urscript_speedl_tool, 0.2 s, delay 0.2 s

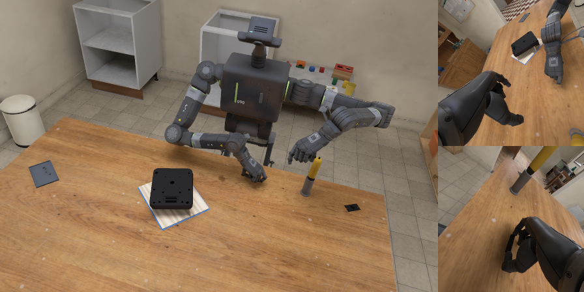R 237 1108 1078, 0 100 0, 90 0 -43, 25, tips 16 19 106, 16 75 108, 6 44 68, -9 41 61, -21 40 55. L 376 839 933, -1 100 -1, 97 2 24, 52, tips 15 -1 124, 15 -92 125, 7 -44 74, -10 -40 66, -21 -39 59. Base. Camera 1126, 5 65 76, 100 -7 0

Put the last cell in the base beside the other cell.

speedl(in_tool([0.002, 0.000, -0.042, 0.00, 0.00, 0.00]), a=5) # right
rq_move(199) # right
set_thumb([0.000, 0.000, 0.000]) # right
set_index([0.000, 0.000, 0.000]) # right
set_middle([0.000, 0.000, 0.000]) # right
set_ring([0.000, 0.000, 0.000]) # right
set_little([0.000, 0.000, 0.000]) # right
speedl(in_tool([0.000, 0.000, 0.000, 0.00, 0.00, 0.00]), a=5) # left
rq_move(116) # left
set_thumb([0.000, 0.000, 0.000]) # left
set_index([0.000, 0.000, 0.000]) # left
set_middle([0.000, 0.000, 0.000]) # left
set_ring([0.000, 0.000, 0.000]) # left
set_little([0.000, 0.000, 0.000]) # left
set_base([0.000, 0.000, 0.00])
